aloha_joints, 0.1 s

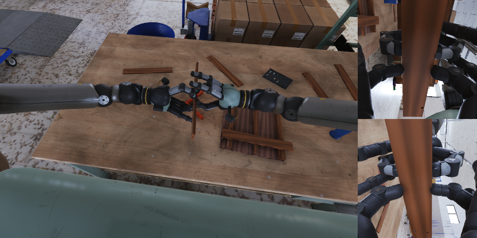R joints 84 52 -120 111 17 31 69, 477 4 270, 1 100 -8, 0 8 100, 34, tips 0 -27 130, 23 82 144, 0 24 129, -23 78 145. L joints 69 57 -103 113 7 33 -118, 454 1 269, 0 -100 -3, 0 -3 100, 34, tips 0 27 130, 23 -84 143, 0 -25 130, -23 -88 141. Torso joints 746. Base. Camera 122 9 697, 51 7 -86, 14 -99 0
[1.209, 0.993, -1.802, 1.974, 0.124, 0.584, -2.057, 0.27, 0.000, 0.027, 0.130, 0.023, -0.084, 0.143, 0.000, -0.025, 0.130, -0.023, -0.088, 0.141, 1.469, 0.910, -2.099, 1.930, 0.293, 0.543, 1.210, 0.27, 0.000, -0.027, 0.130, 0.023, 0.082, 0.144, 0.000, 0.024, 0.129, -0.023, 0.078, 0.145, 0.746, 0.000, 0.000, 0.000]

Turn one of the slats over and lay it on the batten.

[1.207, 0.991, -1.801, 1.971, 0.128, 0.587, -2.057, 0.28, 0.000, 0.028, 0.130, 0.023, -0.085, 0.143, 0.000, -0.026, 0.131, -0.023, -0.089, 0.140, 1.465, 0.909, -2.098, 1.929, 0.297, 0.543, 1.210, 0.14, 0.000, -0.011, 0.120, 0.023, 0.079, 0.145, 0.000, 0.001, 0.118, -0.023, 0.078, 0.145, 0.746, 0.000, 0.000, 0.000]
